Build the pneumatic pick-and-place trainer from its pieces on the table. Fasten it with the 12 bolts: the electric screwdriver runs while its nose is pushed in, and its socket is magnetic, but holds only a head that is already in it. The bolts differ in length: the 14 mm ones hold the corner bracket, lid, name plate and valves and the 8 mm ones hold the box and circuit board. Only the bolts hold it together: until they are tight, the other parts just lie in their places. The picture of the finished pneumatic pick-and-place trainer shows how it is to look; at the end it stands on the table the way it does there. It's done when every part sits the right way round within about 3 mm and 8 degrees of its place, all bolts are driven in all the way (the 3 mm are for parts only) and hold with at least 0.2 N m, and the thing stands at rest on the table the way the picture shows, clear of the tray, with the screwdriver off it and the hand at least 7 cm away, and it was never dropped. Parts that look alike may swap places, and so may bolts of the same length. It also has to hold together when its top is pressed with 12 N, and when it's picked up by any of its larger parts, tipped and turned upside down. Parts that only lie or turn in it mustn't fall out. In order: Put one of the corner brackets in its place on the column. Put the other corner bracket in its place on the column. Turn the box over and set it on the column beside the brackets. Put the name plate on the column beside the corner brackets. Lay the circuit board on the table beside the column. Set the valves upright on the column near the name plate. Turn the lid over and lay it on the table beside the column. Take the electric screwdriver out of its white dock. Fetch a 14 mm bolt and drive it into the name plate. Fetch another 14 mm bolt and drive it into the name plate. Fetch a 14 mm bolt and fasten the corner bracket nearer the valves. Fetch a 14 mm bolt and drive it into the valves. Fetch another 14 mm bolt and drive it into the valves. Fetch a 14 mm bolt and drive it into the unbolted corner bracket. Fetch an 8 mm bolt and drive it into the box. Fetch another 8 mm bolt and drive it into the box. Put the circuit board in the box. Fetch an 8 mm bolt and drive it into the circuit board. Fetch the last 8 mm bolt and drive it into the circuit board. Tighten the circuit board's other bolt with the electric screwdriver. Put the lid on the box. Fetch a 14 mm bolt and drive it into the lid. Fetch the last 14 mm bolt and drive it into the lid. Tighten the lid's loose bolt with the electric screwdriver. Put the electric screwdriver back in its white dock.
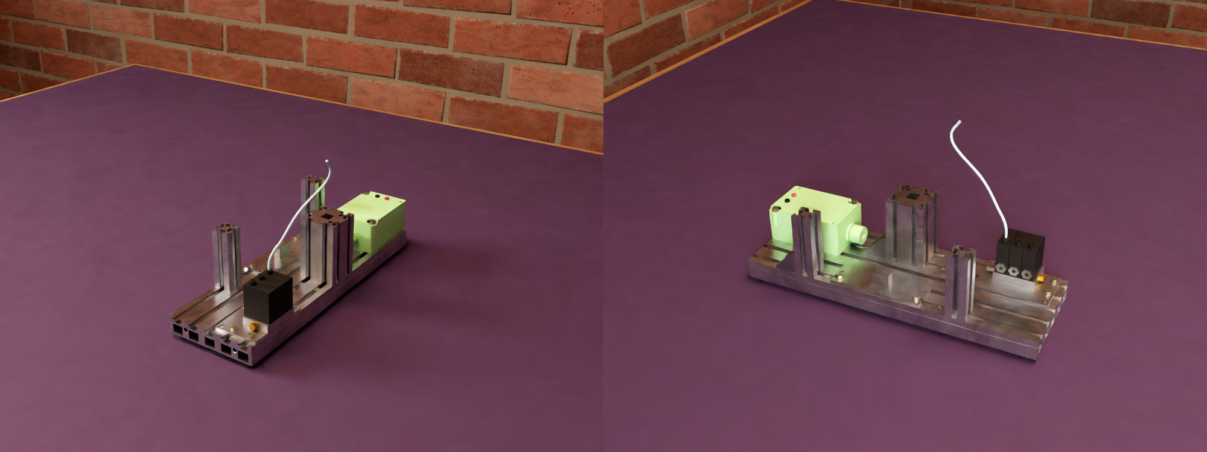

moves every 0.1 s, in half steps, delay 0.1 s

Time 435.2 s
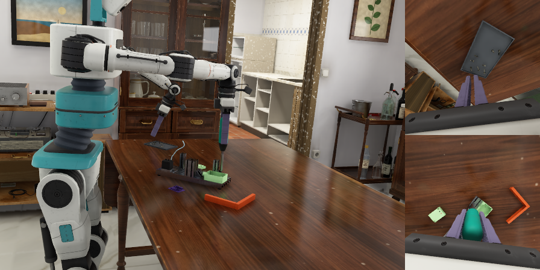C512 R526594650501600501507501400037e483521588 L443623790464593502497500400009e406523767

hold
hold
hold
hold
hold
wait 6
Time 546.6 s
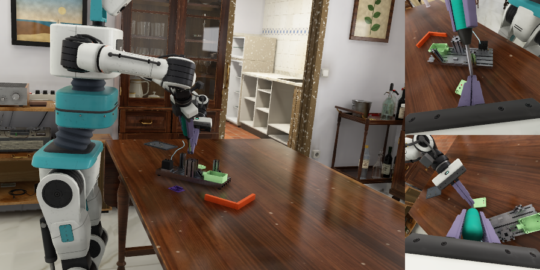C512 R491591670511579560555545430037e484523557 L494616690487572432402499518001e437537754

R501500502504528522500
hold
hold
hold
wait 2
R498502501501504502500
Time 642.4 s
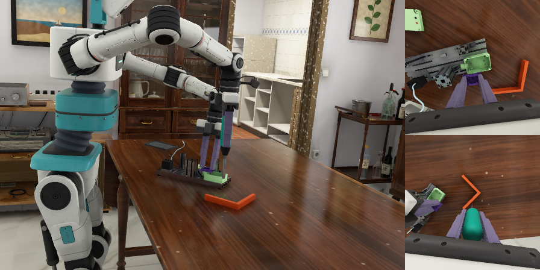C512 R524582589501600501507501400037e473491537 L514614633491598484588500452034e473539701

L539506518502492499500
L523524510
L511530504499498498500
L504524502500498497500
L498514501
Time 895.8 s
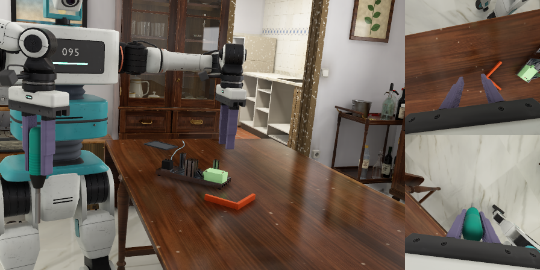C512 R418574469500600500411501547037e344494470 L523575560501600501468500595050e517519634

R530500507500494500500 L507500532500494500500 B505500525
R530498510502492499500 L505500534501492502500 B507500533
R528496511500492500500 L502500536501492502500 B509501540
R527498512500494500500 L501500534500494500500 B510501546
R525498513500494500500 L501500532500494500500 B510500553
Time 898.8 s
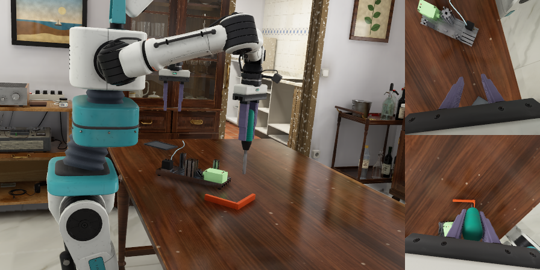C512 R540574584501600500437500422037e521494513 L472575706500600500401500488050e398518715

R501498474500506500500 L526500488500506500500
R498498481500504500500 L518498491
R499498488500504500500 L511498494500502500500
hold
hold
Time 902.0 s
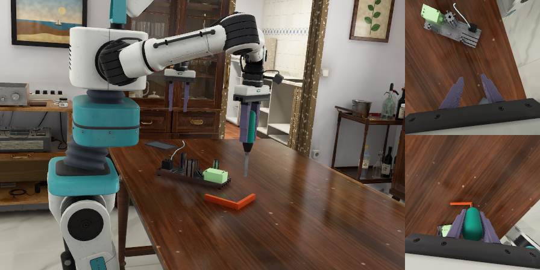C512 R541575579501600500433500426037e521494508 L477575703499600500400499492050e405519716

R503496455500520500500
R505496434500528500500
R506496415500536500500
R505494404500542500500
R503494398498544501500e460506417
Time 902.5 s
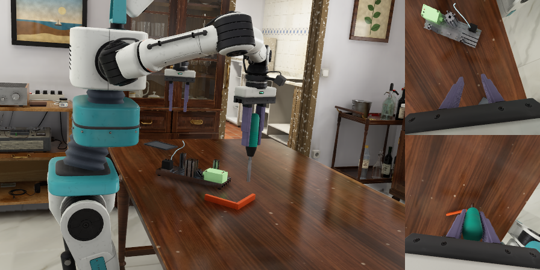C512 R542574559501600501414501449037e515496490 L477575703499600500400499492050e405519716

R503496398498544501500
R505496398498544501500
R504496396498546501500
R505496398499546498500
R506496395497544500500e445524441
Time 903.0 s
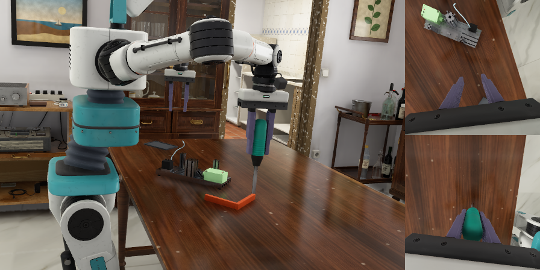C512 R543574534500600500401500485037e504500473 L477575703499600500400499492050e405519716

R507494394498544501500
R509494396498544501500
R507496397497544500500
R507494397499544498500
R507492397499546498500
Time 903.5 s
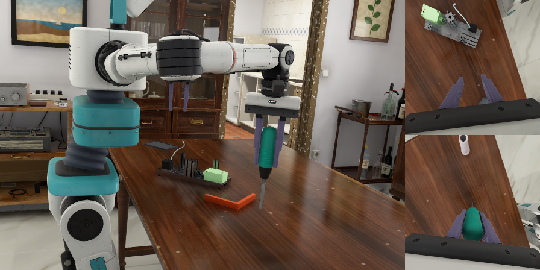C512 R545573502500600500405500531037e486511457 L477574703499600500400499492050e405519716

R506494395498546501500
R507496394498544501500
R506496395499544498500
R506496395497544500500
R507494397497544500500
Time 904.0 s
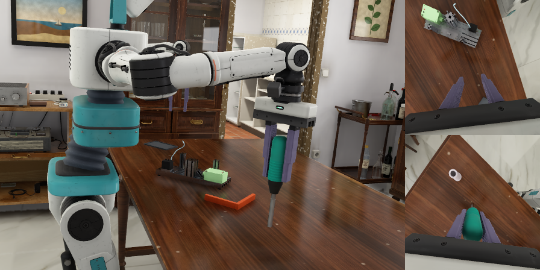C512 R546572476500600500424500565037e478517452 L477574703499600500400499492050e405519716

R507494397497544500500
R507494400497544500500
R506494402499542498500
R506496412499538498500
R505504434497528500500
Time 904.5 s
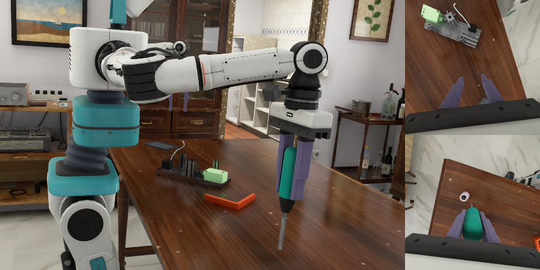C512 R548572448500600500457500590037e475519451 L477574703499600500400499492050e405519716

R505512456497518500500
R506518478497510500500
R504518492
R503510500
hold
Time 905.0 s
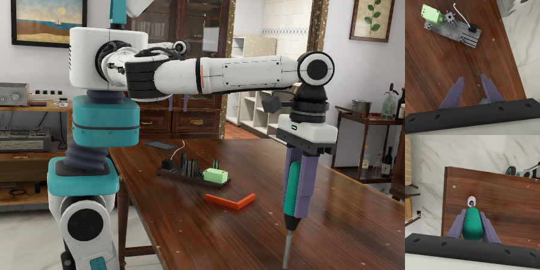C512 R548576440499600499469501595037e476519451 L477574703499600500400499492050e405519716

hold
hold
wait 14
R500500500
R502510496
R505524494
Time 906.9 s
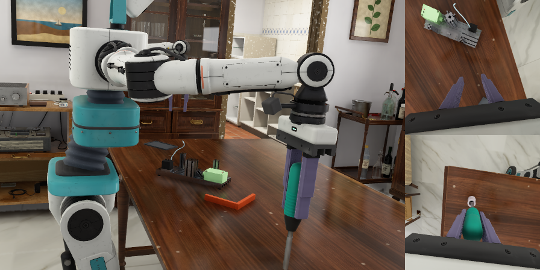C512 R549577440500600499469501595037e476519451 L477574703499600500400499492050e405519716

R504542495
R502554499
R500560500
R500560503
R498558501
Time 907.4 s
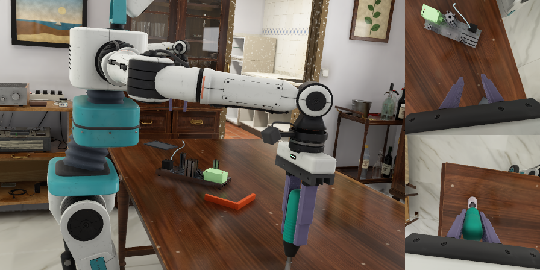C512 R549593439499600499469501595037e476519452 L477574703499600500400499492050e405519716

R500550500
R500536500
R500524500
R498516501
R501510502
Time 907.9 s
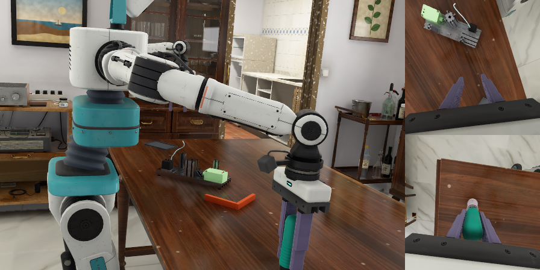C512 R549603439499600498469501595037e478519452 L477574703499600500400499492050e405519716

hold
hold
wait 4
R504502505502500499515
hold
hold
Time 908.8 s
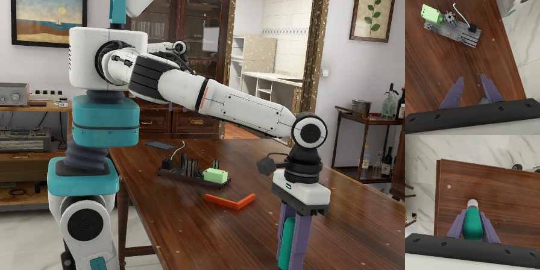C512 R549604438499600498469502595037e478519452 L477574703500600500400500492050e405519716

hold
hold
R499500498
hold
hold
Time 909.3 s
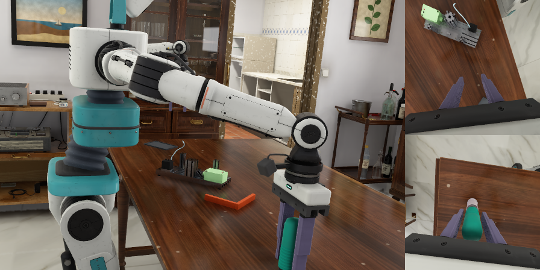C512 R549604439500600499469501595052e478519452 L477574703499600500400499492050e405519716

R500494500
R500486500
R500468500500500500503
R500446500
R498426501500500500506
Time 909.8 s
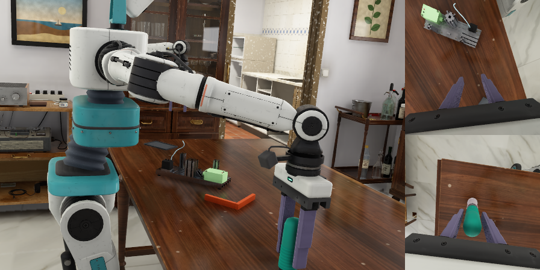C512 R549599439500600499469501595052e477519452 L477574703499600500400499492050e405519716

R498412501
R500412500
R499422498
R500440500
R501460502
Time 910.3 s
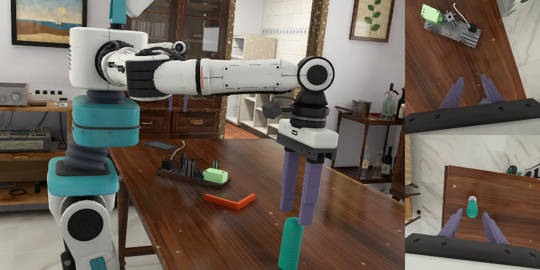C512 R549576439500600499469501595058e476518451 L477574703499600500400499492050e405519716

R500480500500500500505
hold
hold
R500500500
hold
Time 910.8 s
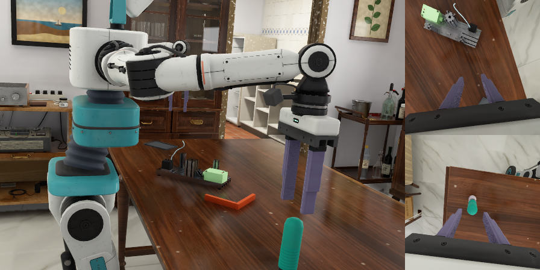C512 R549573439500600499469501595063e476518452 L477574703499600500400499492050e405519716

R500500500501500502497
hold
hold
R500500500
hold
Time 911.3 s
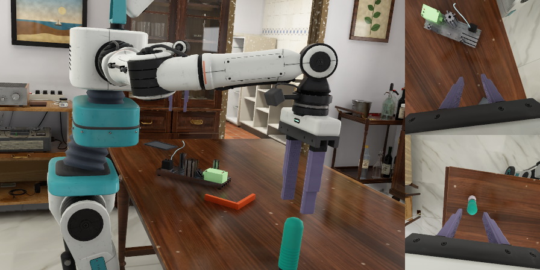C512 R549573439499600499469500595060e477517452 L477574703499600500400499492050e405519716

hold
hold
hold
hold
hold
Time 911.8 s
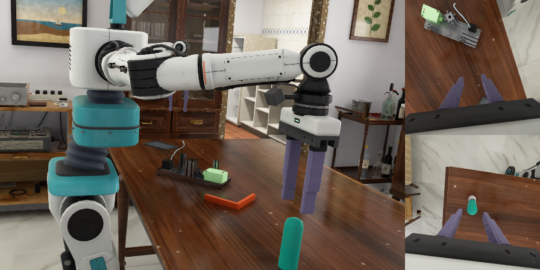C512 R549573439499600499469500595060e477517452 L477574703499600500400499492050e405519716

done
